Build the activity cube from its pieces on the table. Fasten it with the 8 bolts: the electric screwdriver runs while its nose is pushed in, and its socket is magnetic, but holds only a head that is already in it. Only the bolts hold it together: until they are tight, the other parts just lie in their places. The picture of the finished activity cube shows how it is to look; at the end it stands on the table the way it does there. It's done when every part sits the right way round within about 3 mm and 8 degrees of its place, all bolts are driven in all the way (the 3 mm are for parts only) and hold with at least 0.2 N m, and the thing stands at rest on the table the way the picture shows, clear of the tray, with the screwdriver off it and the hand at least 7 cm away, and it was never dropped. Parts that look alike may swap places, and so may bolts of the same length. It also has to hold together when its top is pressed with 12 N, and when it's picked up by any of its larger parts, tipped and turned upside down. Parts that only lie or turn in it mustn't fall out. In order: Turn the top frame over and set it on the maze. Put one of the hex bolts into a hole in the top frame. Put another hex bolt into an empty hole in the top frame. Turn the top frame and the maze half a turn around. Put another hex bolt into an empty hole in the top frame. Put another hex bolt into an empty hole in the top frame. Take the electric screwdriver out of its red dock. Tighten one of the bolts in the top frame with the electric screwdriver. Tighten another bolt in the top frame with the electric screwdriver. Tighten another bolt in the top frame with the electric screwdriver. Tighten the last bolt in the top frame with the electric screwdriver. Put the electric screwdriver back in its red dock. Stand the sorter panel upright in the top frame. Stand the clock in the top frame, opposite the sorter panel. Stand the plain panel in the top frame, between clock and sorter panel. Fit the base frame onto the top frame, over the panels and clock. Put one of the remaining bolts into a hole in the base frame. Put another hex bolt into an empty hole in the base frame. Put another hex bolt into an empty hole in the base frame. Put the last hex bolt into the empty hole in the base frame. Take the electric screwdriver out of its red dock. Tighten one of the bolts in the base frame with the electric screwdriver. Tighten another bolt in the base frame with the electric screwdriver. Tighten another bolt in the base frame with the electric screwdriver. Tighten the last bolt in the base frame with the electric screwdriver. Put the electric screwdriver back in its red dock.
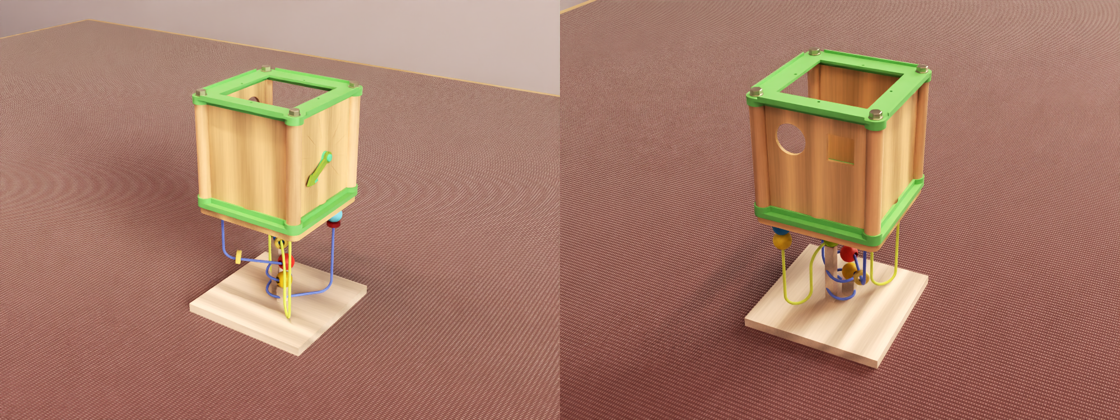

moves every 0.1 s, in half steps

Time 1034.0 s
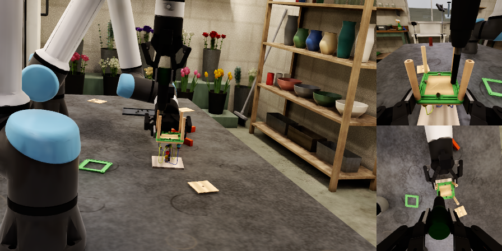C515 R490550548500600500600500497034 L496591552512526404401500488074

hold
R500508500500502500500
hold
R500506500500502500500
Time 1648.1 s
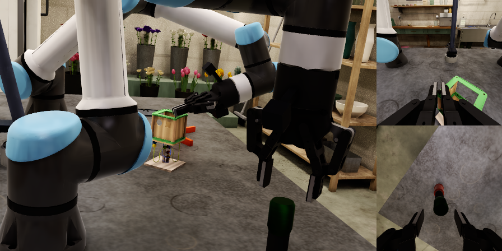C515 R541556388500600500416500554059 L501569535412535468466501594006

L500504500
hold
hold
L498504501
L497504499
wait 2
L497502499
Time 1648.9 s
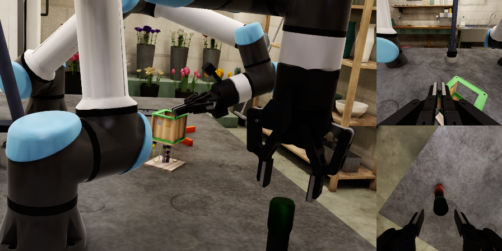C515 R541556388500600500416500554059 L501569535412535468466501594006

hold
L497502499
hold
L500502500
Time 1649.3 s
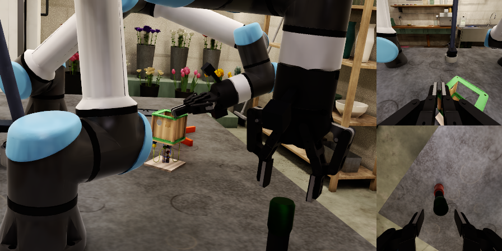C515 R541556388500600500416500554059 L500569535412535468466501594006

hold
L500502500
L500502500
L500504500
